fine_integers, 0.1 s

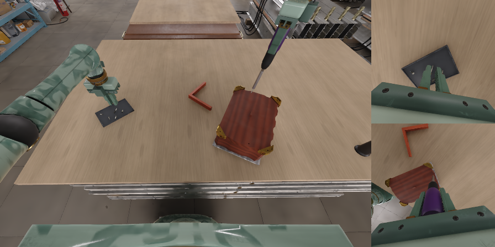R 618 -277 288, -1 -1 -100, 82 -57 0, 34. L 606 324 46, 0 0 -100, -3 -100 0, 12. Base. Head 0 56. Camera 169 0 526, 56 0 -83, 0 -100 0
61756,-27656,28834,27774,14555,-139,3429,60646,32353,4643,31379,-498,-77,1201,0,0,0,7,9780

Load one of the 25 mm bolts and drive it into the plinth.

61628,-27456,28766,27771,14554,-129,2444,60630,32357,4649,31379,-499,-74,1201,1,7,0,25,9765
